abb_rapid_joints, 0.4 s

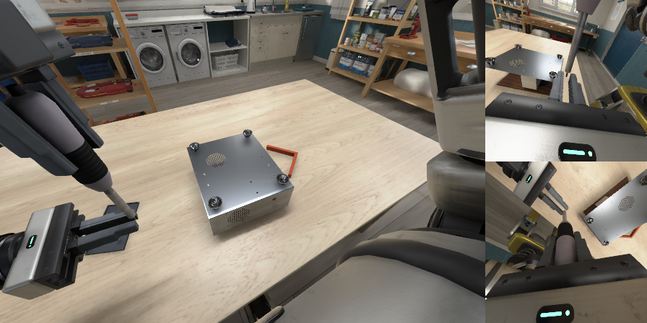R joints 145 -3 -111 84 -30 88 13, 316 57 379, -7 -11 -99, 85 -53 0, 31. L joints 40 69 -62 125 -27 38 -92, 318 70 223, -3 -99 -12, -100 3 -1, 12. Torso joints 385. Base. Head -27 45. Camera 112 -37 500, 63 -33 -71, -46 -89 0
T_ROB_R: MoveAbsJ [144.7,-2.9,-110.9,84.2,-30.3,87.9,13.1], vmax, fine, tool0;
T_ROB_R: g_MoveTo 31.1;
T_ROB_L: MoveAbsJ [40.1,68.6,-62.3,124.6,-27.5,38.1,-92.4], vmax, fine, tool0;
T_ROB_L: g_MoveTo 11.7;
Set_torso [384.8];
Set_base [0.0,0.0,0.0];
Set_head [-27.4,45.1];

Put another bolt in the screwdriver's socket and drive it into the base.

T_ROB_R: MoveAbsJ [145.1,-2.0,-110.3,83.0,-30.3,90.0,11.9], vmax, fine, tool0;
T_ROB_R: g_MoveTo 0.7;
T_ROB_L: MoveAbsJ [40.9,71.5,-61.7,124.1,-26.1,40.5,-89.8], vmax, fine, tool0;
Set_base [0.1,0.0,0.0];
